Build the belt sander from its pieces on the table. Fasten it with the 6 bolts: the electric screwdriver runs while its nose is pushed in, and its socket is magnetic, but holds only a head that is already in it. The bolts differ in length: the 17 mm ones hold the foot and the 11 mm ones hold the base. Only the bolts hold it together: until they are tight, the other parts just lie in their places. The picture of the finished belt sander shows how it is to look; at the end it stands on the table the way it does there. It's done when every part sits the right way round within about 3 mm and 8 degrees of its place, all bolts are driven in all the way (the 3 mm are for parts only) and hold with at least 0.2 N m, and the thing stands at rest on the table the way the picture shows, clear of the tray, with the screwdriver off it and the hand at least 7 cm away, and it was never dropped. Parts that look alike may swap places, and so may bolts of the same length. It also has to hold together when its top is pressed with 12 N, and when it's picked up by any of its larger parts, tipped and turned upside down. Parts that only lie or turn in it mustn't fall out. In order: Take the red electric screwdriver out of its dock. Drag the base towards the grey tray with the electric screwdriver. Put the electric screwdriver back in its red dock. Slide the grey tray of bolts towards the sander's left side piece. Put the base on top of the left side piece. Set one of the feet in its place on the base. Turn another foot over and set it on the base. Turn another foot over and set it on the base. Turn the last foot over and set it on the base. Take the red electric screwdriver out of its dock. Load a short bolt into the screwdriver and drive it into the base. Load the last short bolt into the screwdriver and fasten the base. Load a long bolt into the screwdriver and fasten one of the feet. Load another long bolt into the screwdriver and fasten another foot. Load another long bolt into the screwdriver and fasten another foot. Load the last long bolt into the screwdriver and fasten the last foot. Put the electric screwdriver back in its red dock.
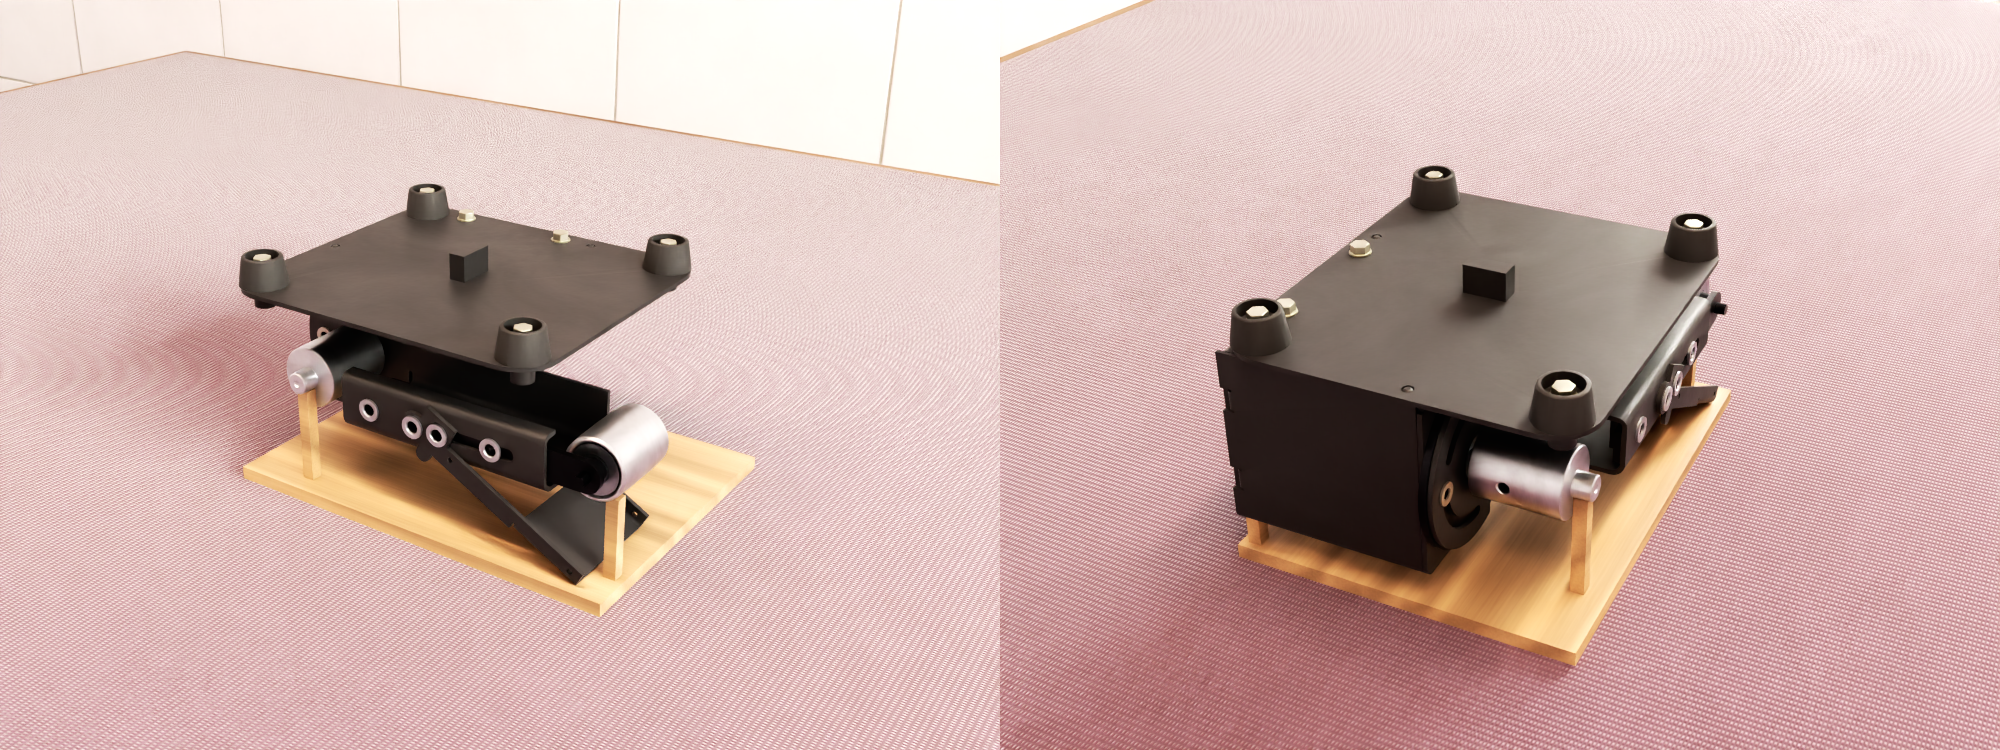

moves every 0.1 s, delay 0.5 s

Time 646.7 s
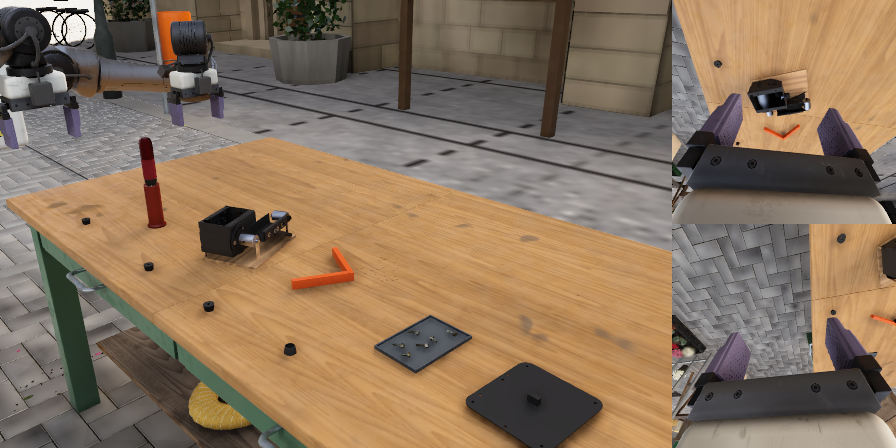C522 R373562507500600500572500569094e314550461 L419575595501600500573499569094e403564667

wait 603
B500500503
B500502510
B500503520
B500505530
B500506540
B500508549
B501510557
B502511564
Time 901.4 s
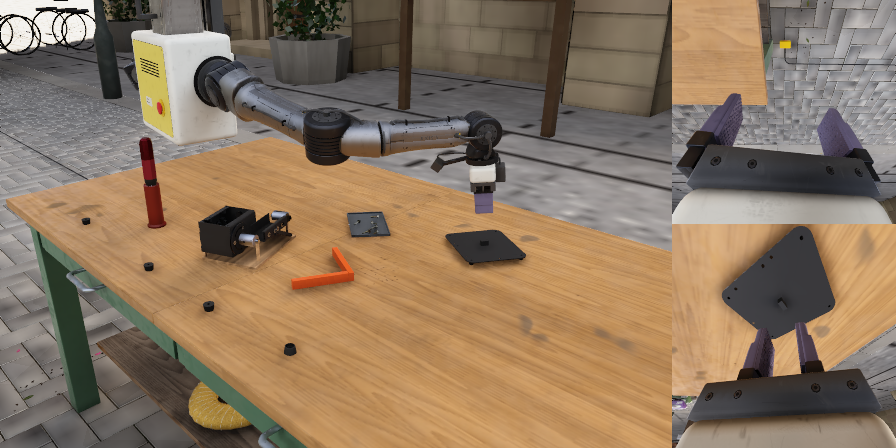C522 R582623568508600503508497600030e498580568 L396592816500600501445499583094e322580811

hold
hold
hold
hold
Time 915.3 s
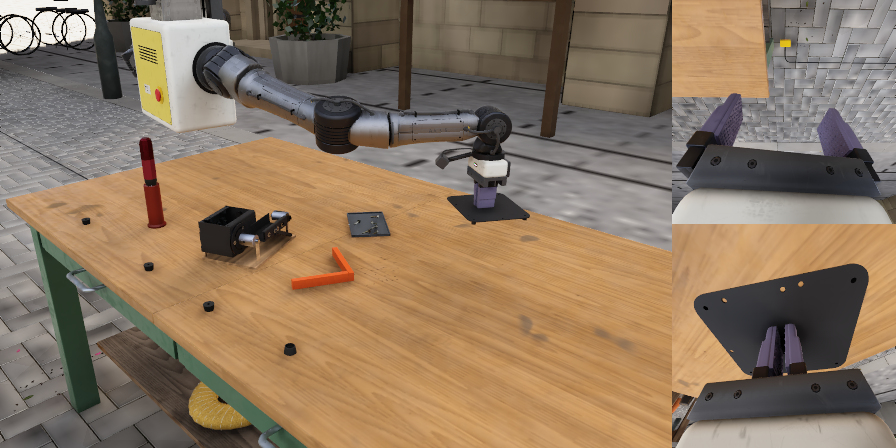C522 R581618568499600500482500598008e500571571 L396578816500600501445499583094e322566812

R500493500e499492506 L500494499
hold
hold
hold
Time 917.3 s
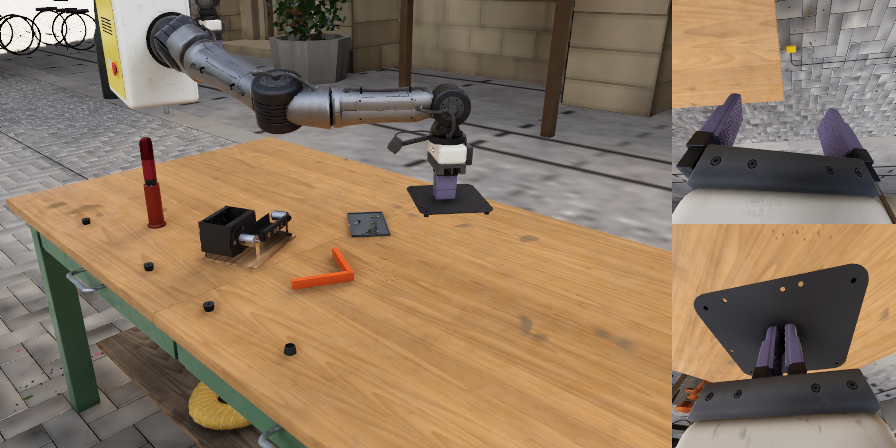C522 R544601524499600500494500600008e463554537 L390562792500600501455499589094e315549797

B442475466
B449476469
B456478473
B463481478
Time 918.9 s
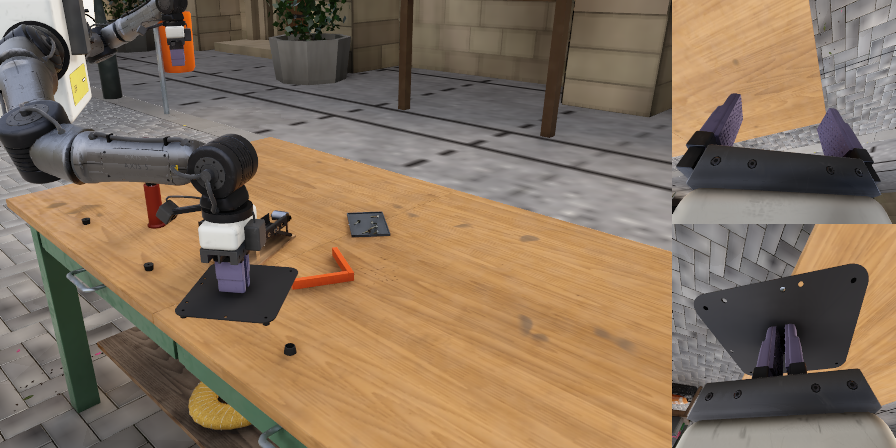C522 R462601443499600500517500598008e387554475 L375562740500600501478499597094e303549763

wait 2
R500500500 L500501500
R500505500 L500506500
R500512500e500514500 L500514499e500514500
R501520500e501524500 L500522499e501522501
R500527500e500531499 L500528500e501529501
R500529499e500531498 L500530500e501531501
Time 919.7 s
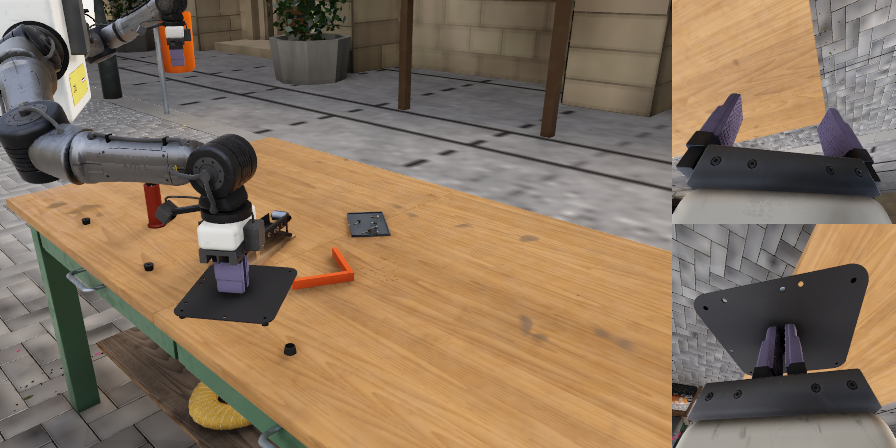C522 R461601443499600500518500598008e387554475 L375562740500600501478499597094e303550763

R500532499e500534498 L500534499e501533501
R501532499e500534497 L500534499e501533502
R501530500e499533496 L500532500e501532503
R501526499e499530495 L500528500e501528504
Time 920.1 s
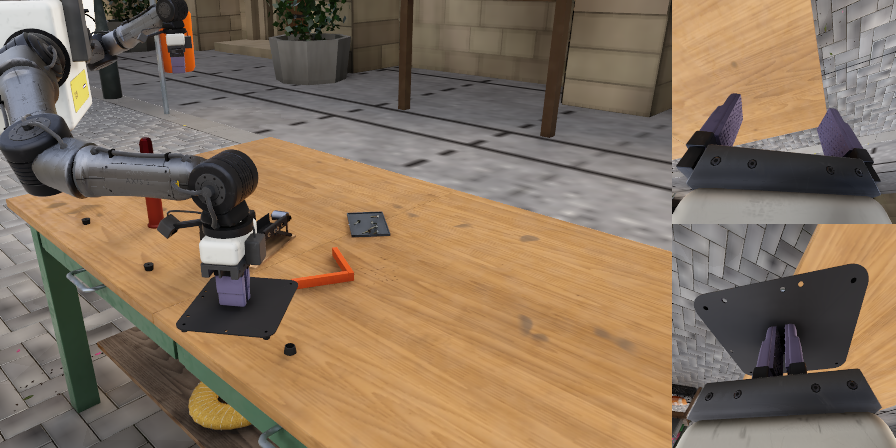C522 R461610443500600500518500598008e387562476 L375570740500600501478499597094e303558762

R501520499e499525494 L500522500e501522505
R501513499e499517493 L500515500e501515505
R501505500e498509494 L501507500
hold
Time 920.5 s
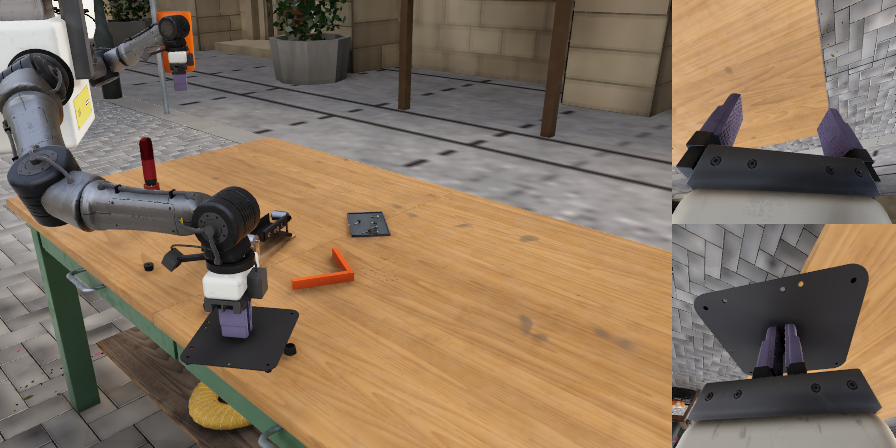C522 R461623443500600500518500598008e387575477 L375584740500600501478499597094e303571761

hold
hold
hold
hold
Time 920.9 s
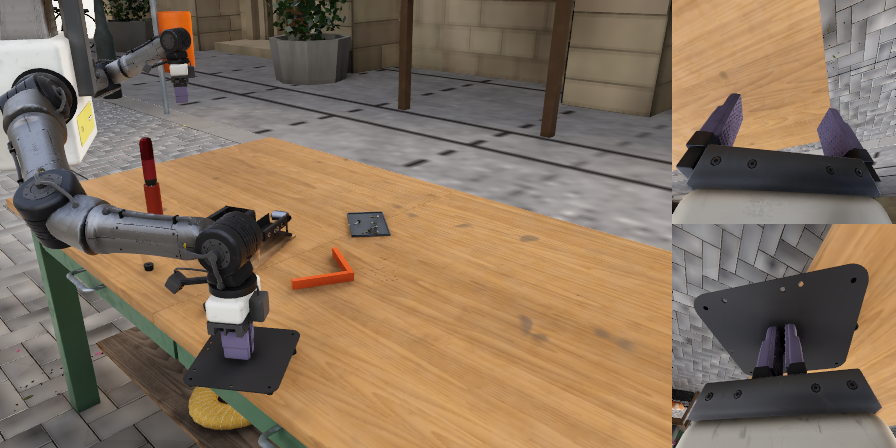C522 R461630443500600500517500598008e387583476 L375591740500600501478499597094e303578762

hold
hold
hold
hold
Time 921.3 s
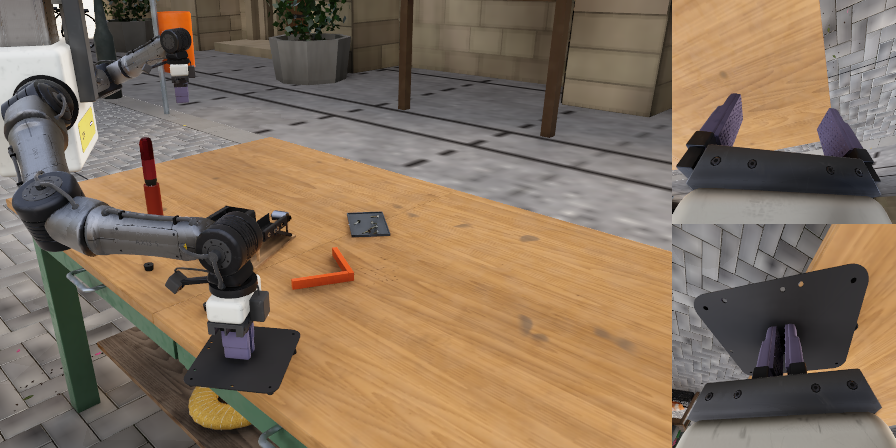C522 R461630443500600500517500598008e387583475 L375590740500600501478499597094e303578762

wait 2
R500498502
R500497511
R499495522500501500500
R497493537
R494491548500502500500
R493488554501502500500
R494486554501502500500
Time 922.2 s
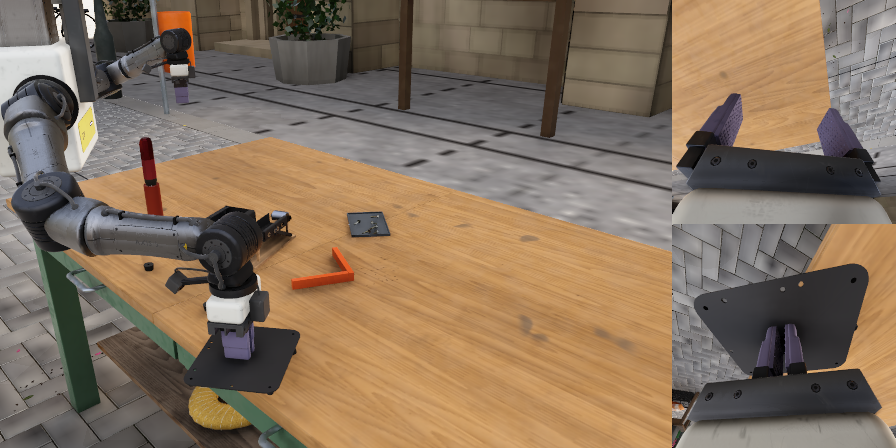C522 R461629445500600500518500598008e386583475 L375591740500600501478499597094e303578762

R495485552501503500500
R495485551501503500500
R495485552501503500500
R495485554500503500500
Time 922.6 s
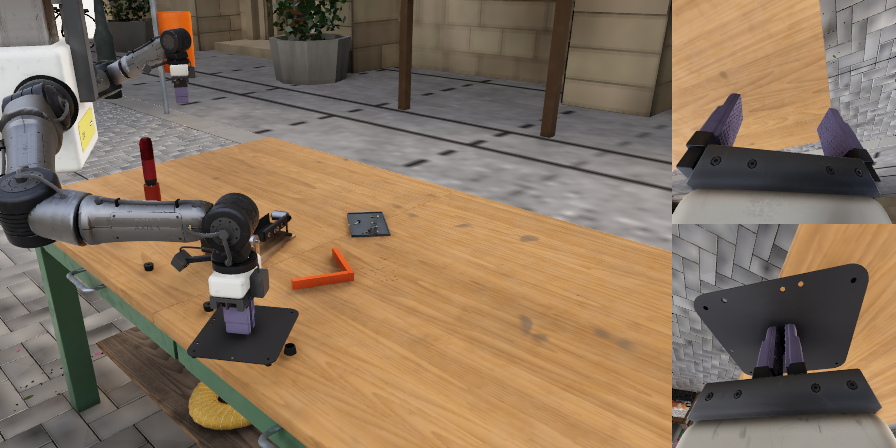C522 R459627463500600499520501598008e378577470 L375591740500600501478499597094e303578762

R495485555500503500500
R494486555501503500500 L500500500
R494486555501504500500
R494486555500504500500e519521513
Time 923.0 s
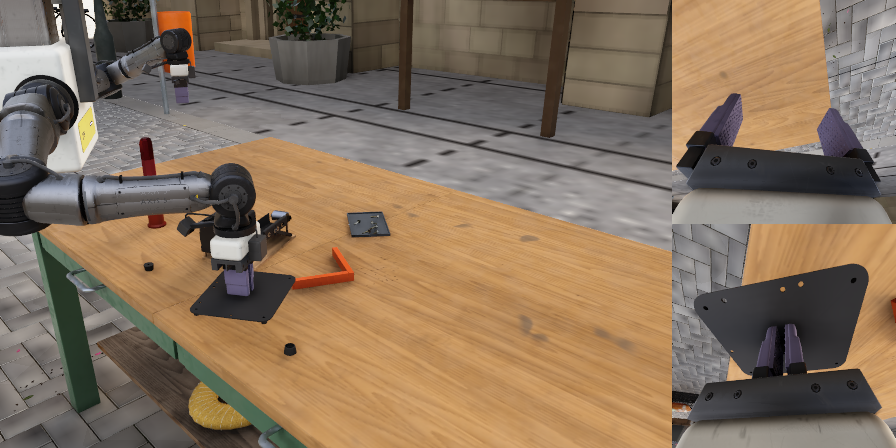C522 R456621484499600500524500597008e376574469 L375591740500600501478499597094e303578762

R495487555500503500500e523513513
R496488555501503500500e525505513
R497489554501503500500e527502514
R497489554501503500500e529499516
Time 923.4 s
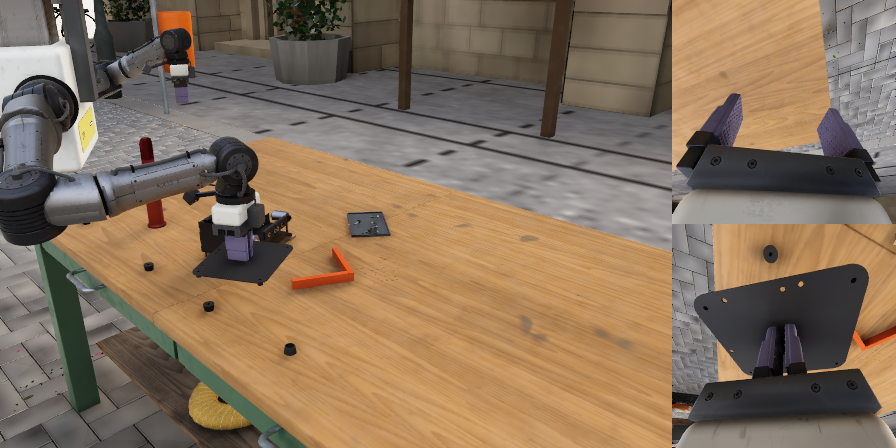C522 R454616506499600500529500596008e380580472 L375591740500600501478499597094e303579762

R496491555500503500500e531498518
R495492555500503500500e533496520
R494494555500503500500e533494522
R494499554501502500500e532496524
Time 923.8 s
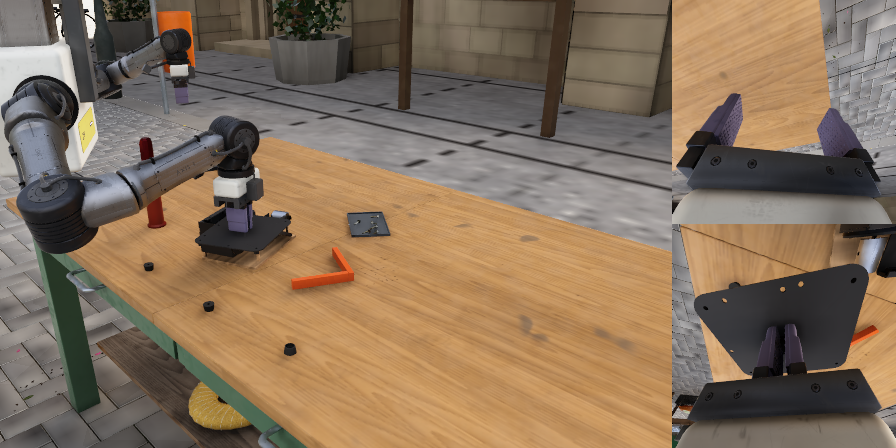C522 R451612526499600500533500594008e387584476 L375591740500600501478499597094e303579762

R494506551501502500500e529501526
R494514545500502500500e524503523
R495517531
R498516517
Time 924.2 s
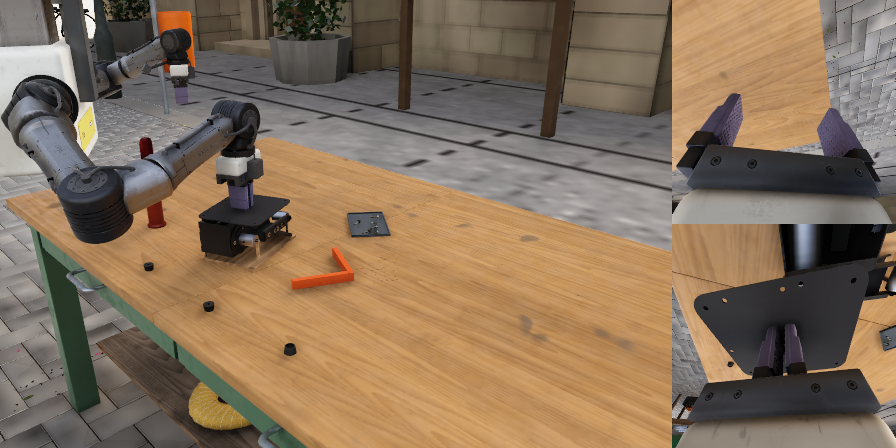C522 R449609551499600500538501593008e403583486 L375591740500600501478499597094e303579762

R500511506
R501506501
R501503500
R501501500
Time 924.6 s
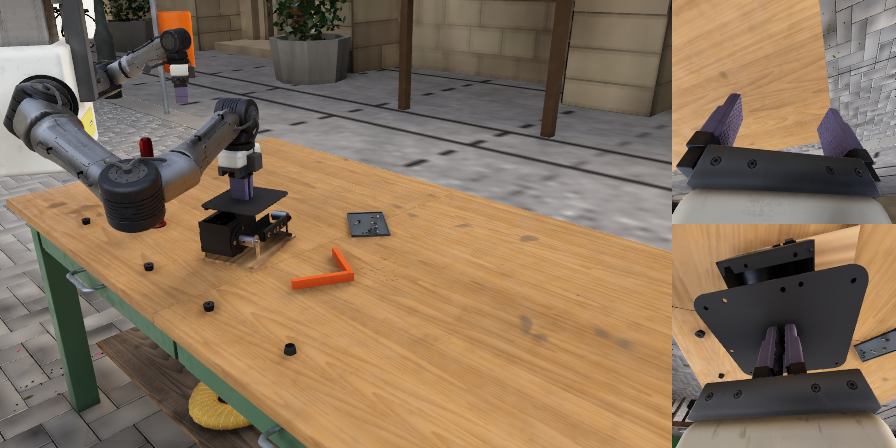C522 R446614569499600499540501592008e413584495 L375591740500600501478499597094e303578762

hold
hold
hold
hold
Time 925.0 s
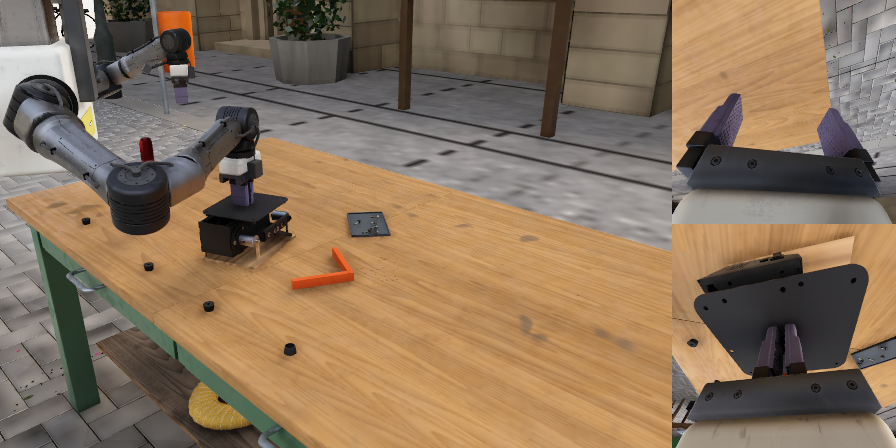C522 R446617570499600500540501592008e413586497 L375591740500600501478499597094e303579762

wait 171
R500500500
R501502500
R500504500
R500506500
R499506501501500499500
R498505501
R497503501
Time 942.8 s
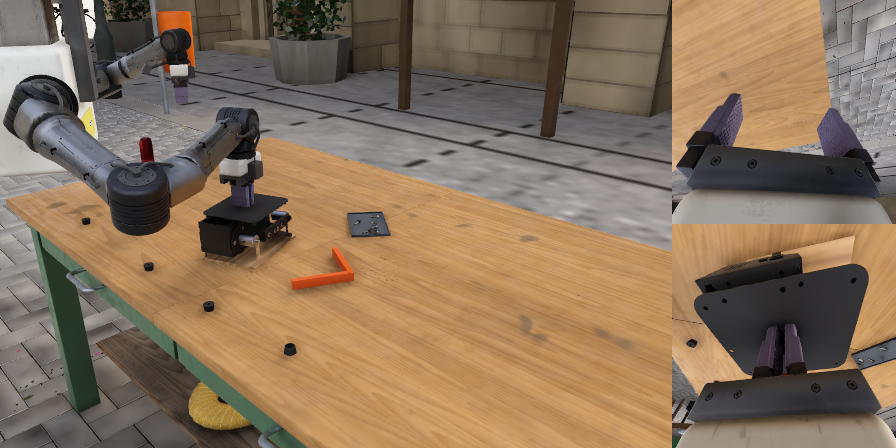C522 R446618570499600500540501592008e413586497 L375591740500600501478499597094e303579762

R498501501
R498500501
R498500501
R498500501
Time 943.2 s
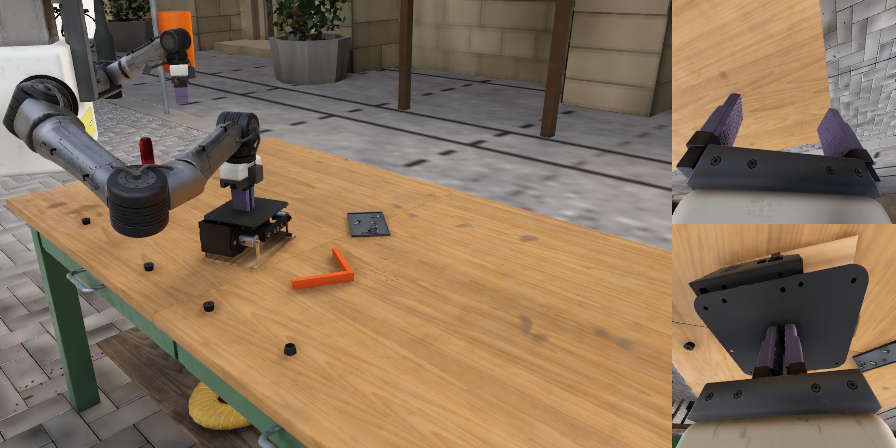C522 R446621571500600501540499592008e412587496 L375591740500600501478499597094e303579762

R498501501
R498501501
R498501501
R498501501
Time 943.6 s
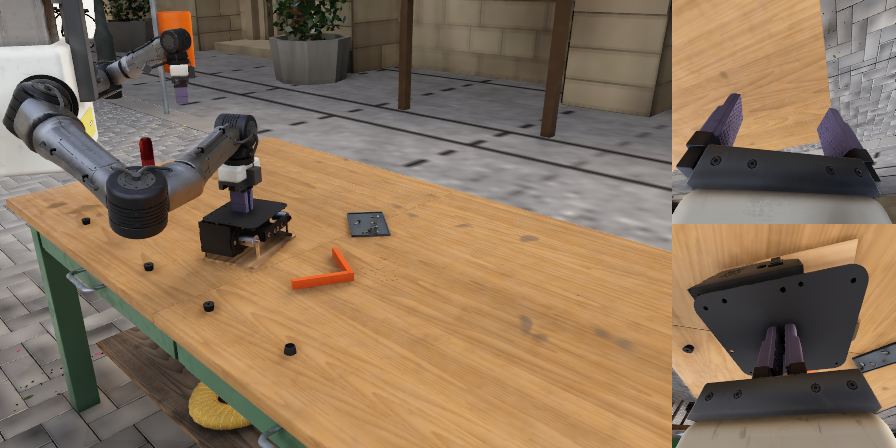C522 R445621571500600500540500592008e412587496 L375591740500600501478499597094e303579762

hold
hold
hold
hold
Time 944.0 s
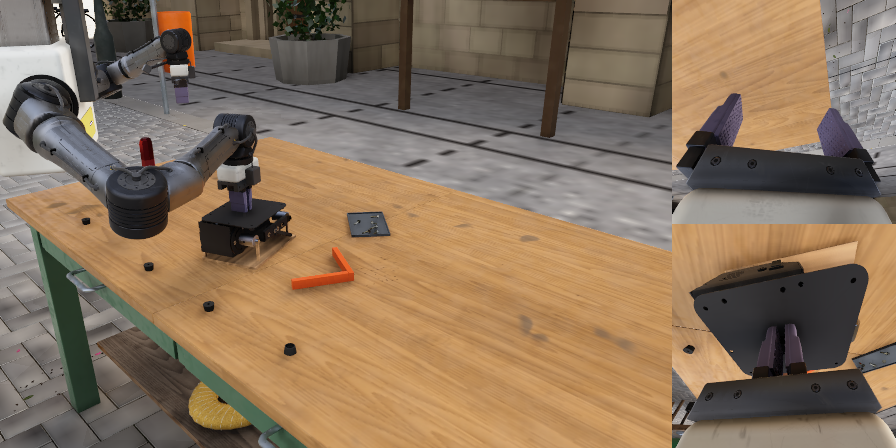C522 R444621571500600500540500592008e412587496 L375591740500600501478499597094e303579762

hold
hold
hold
hold
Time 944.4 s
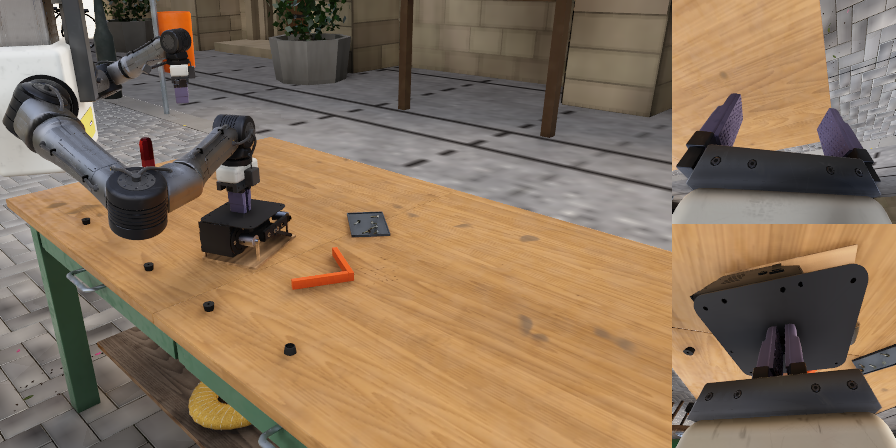C522 R444622571500600501540500592008e412588496 L375591740500600501478499597094e303579762

hold
R500500500
hold
R501501500
hold
R501500500
R501500500500500500500
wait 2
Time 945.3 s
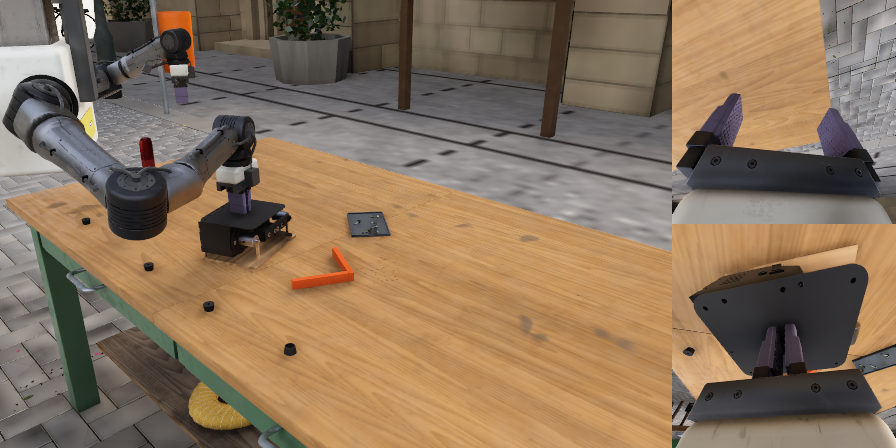C522 R444622571500600501540500592008e412588496 L375591740500600501478499597094e303579762

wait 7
R501501500500500500518
hold
hold
hold
hold
hold
hold
R499500500
hold
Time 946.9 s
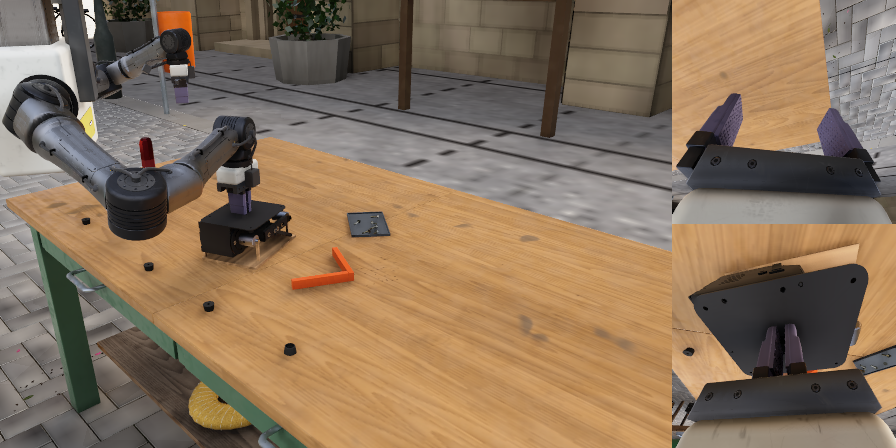C522 R444622571500600501540500592008e412588496 L375591740500600501478499597094e303579762

hold
hold
hold
hold
hold
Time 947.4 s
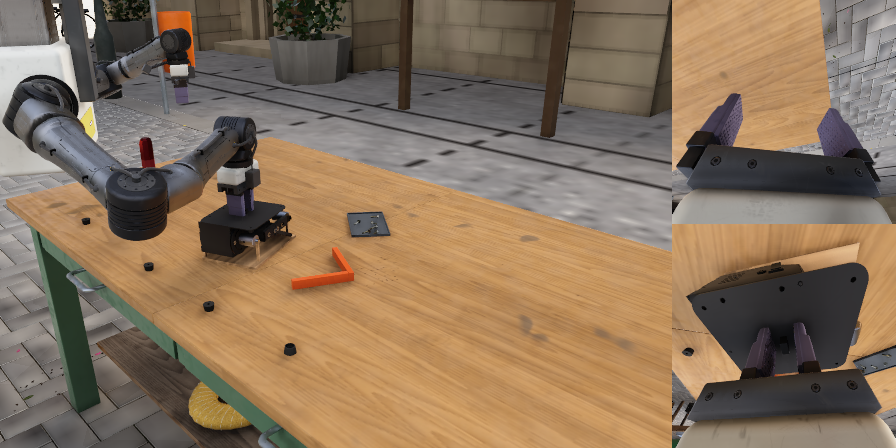C522 R444622571500600500540500592026e412588496 L375591740500600501478499597094e303579762

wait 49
R500499500
R500494500
R500487500500500500510
R501477498500501500500
R502469493500503500500
R506467481500506500500
R510470468500508500500
R513479456500511500500
R515488450500513500500
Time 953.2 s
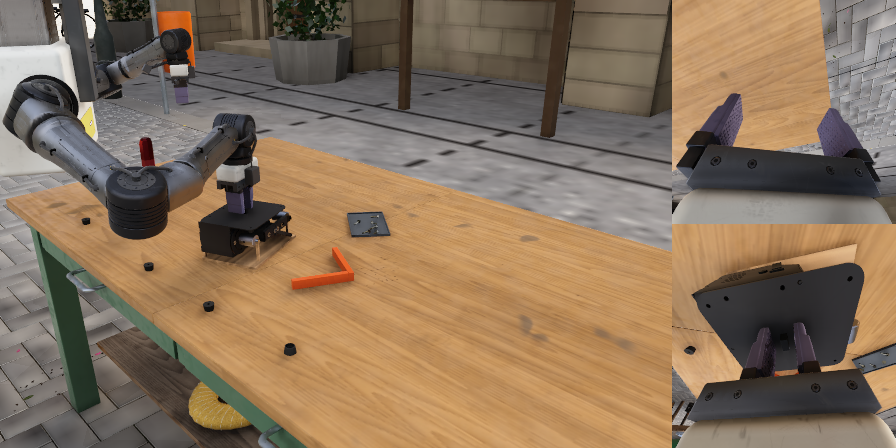C522 R444619571500600500540500592026e413586496 L375591740500600501478499597094e303579762

R516496448500515500500
R516500448500516500500
R515504448499517500500
R515506447499518500500
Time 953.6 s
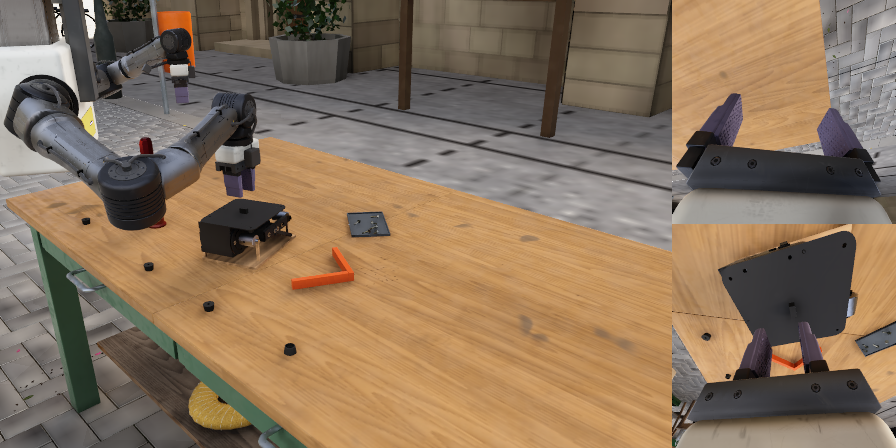C522 R447606562500600501548499588036e409579490 L375591740501600501478499597094e303579762

R516508448500518500500
R517508448500519500500
R517509449500519500500
R517510449500519500500e490493494
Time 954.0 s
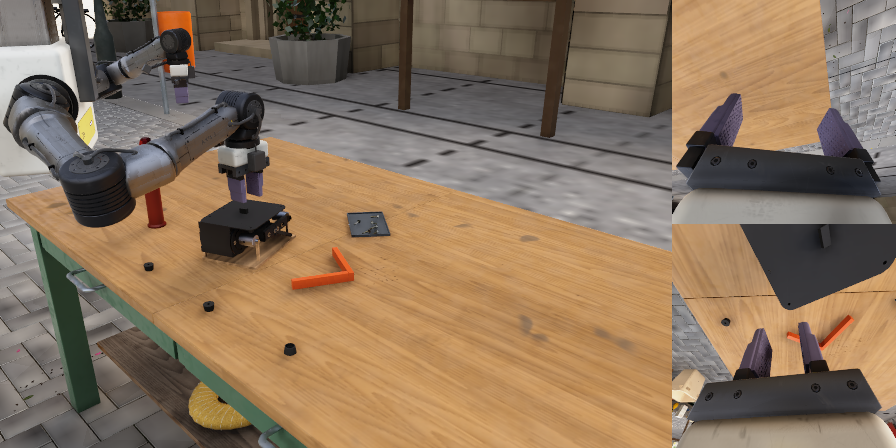C522 R454605541500600501566499575036e398575480 L375591740501600501478499597094e303579762

R517511449500519500500
R517512449499519500500
R517516450499518500500
R517518451499517499500
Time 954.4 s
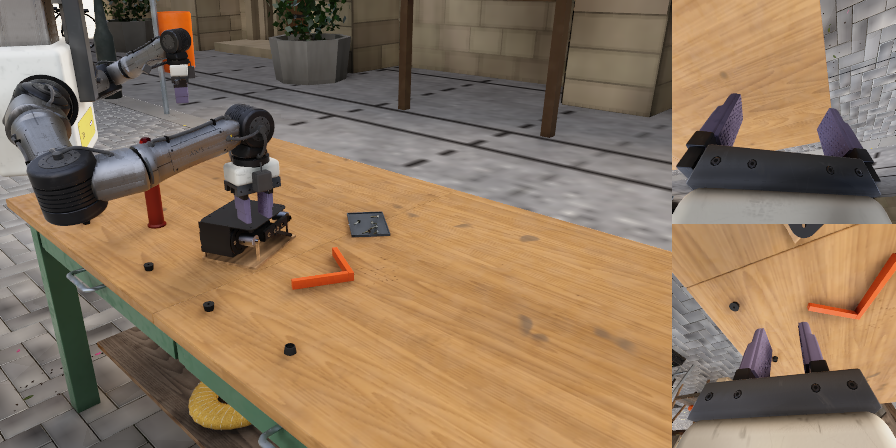C522 R461608519499600501584500555036e391572476 L375591740501600501478499597094e303579762

R517521452500516499500
R516524453500515500500
R514529457499513500500
R512533463499511500500
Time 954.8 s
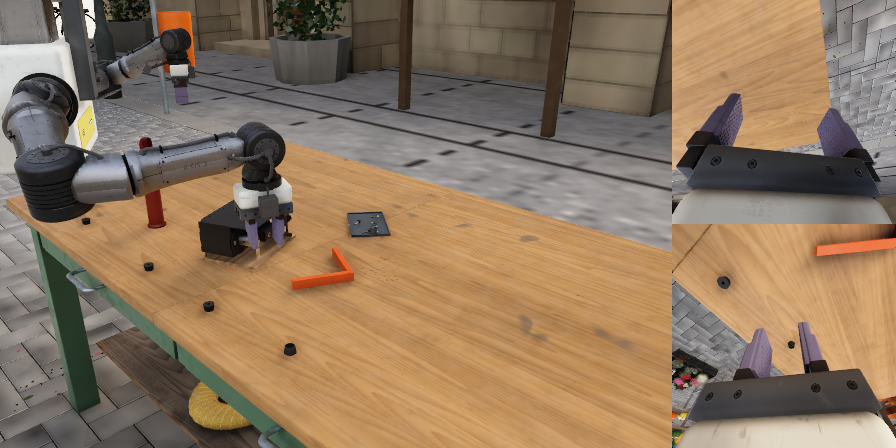C522 R468612498499600501595500530036e390571475 L375591740500600501478499597094e303579762

R508530474499508500500
R505524484499505500500
R503513493
R501505498500501499500
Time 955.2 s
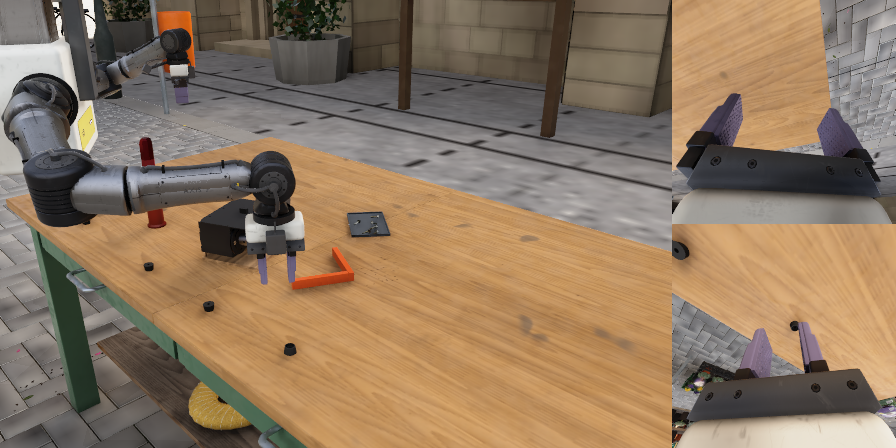C522 R475621478499600502600500508036e394575478 L375591740500600501478499597094e303578762

hold
hold
R501500501
hold
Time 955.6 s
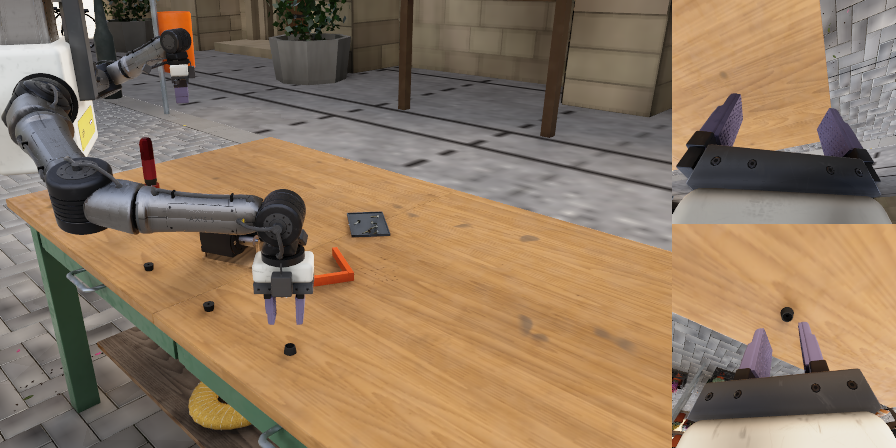C522 R478632468499600501600501498036e398579481 L375591740500600501478499597094e303578762

hold
hold
hold
hold
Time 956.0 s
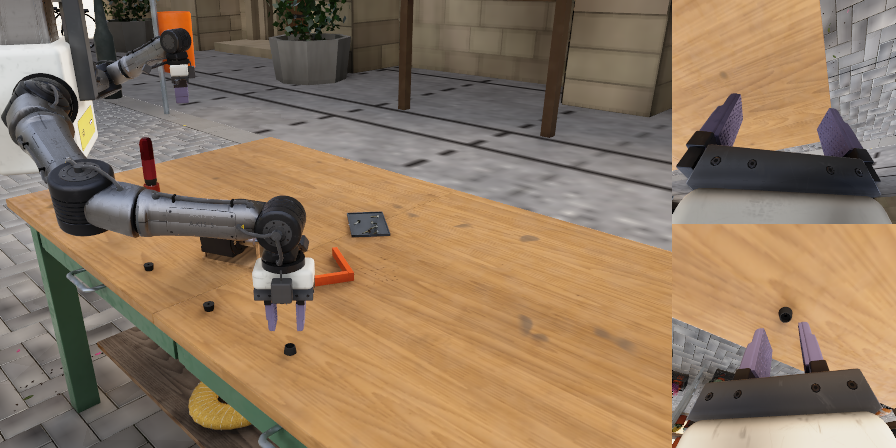C522 R478633468500600501600500497036e397579481 L375591740500600501478499597094e303578762

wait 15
R500504500
R500509500e501500500
R500515501
R501520500
R500521500
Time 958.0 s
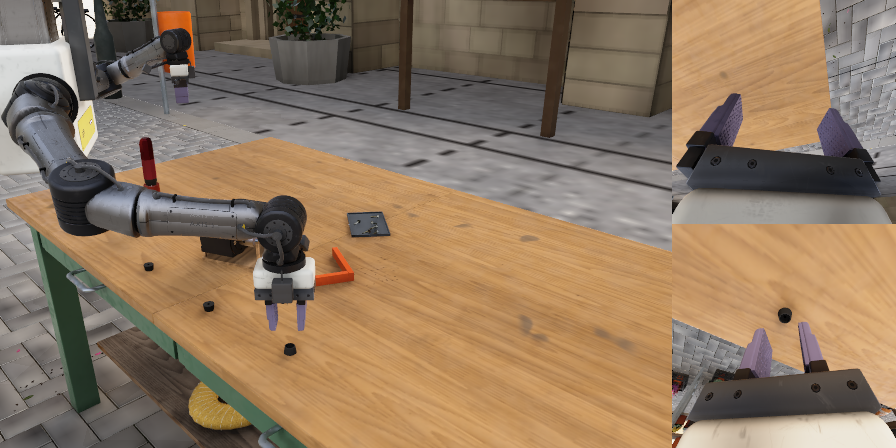C522 R478633468500600501600500497036e397579481 L375591740500600501478499597094e303578762

R500517499
R501511499
R501508499
R500506500
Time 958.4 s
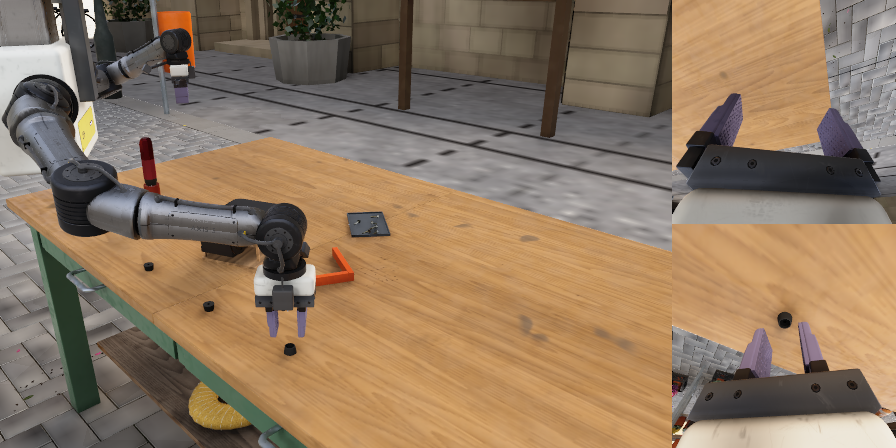C522 R478638468500600501600500497036e398580482 L375591740500600501478499597094e303579762

R500504501
R500503501
hold
hold
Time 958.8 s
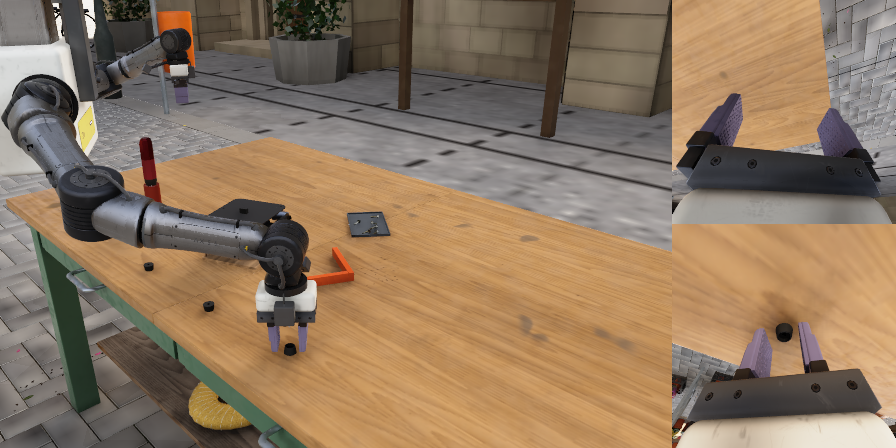C522 R479644468500600501600500497036e399583483 L375591740500600501478499597094e303579762

hold
hold
hold
hold
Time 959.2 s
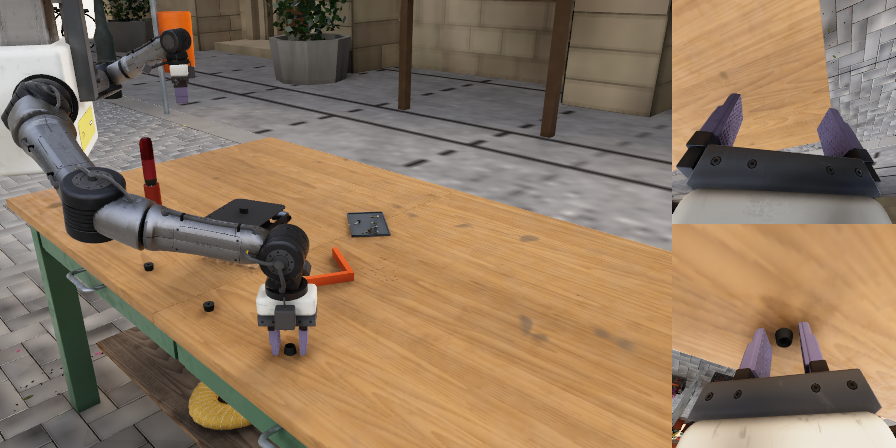C522 R479645468500600501600500497036e399583483 L375591740500600501478499597094e303579762

hold
hold
hold
hold
hold
hold
hold
R500500500500500500464
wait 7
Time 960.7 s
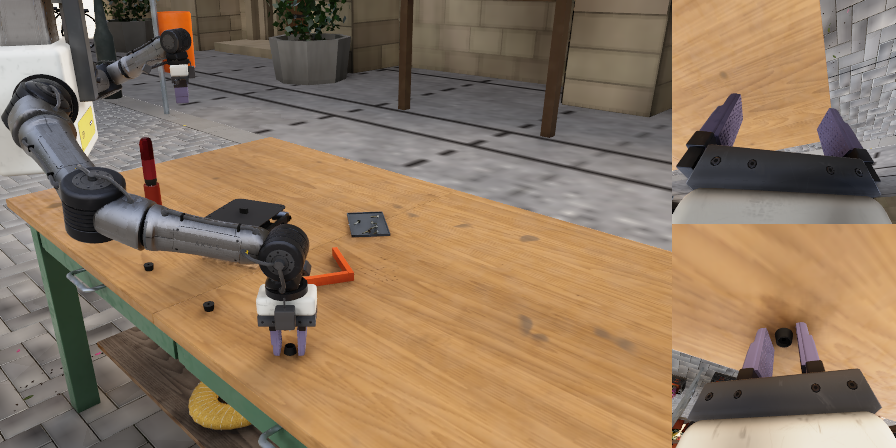C522 R479645468500600501600500497022e399583483 L375591740500600501478499597094e303579762

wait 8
R500498500
R500495501
R500489500
R499486499
R500487499
R500491500
R500495501
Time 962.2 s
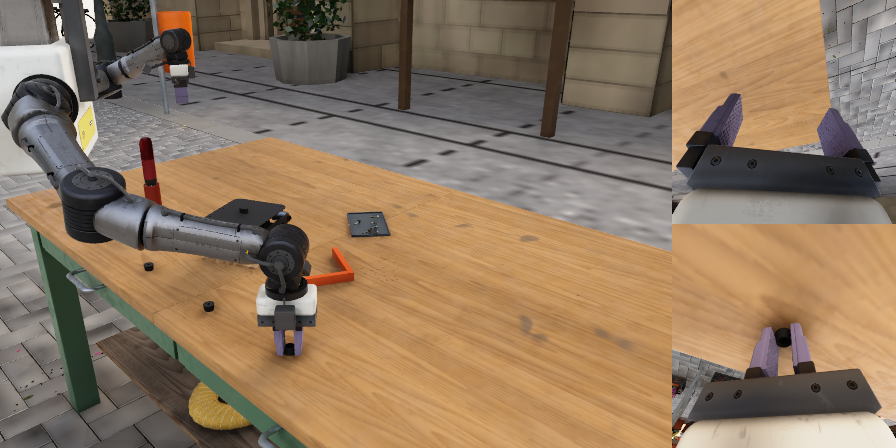C522 R479645468500600501600500497019e399583483 L375591740500600501478499597094e303579762

hold
hold
hold
hold
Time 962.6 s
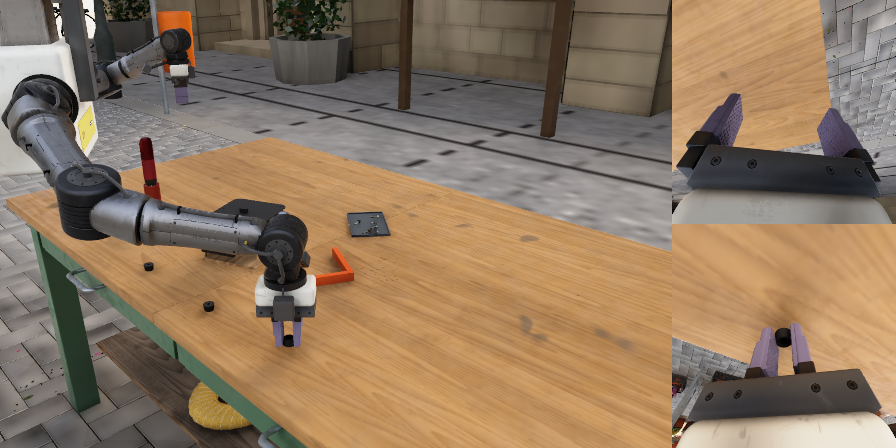C522 R478640468500600501600500497019e398581482 L375591740500600501478499597094e303579762

hold
R500498500 L500497500
R500492500e501491500 L500492500
R501485500e501483500 L500485500
R501478499e501476500 L500479500
R500474500e500473500 L500474500e500474500
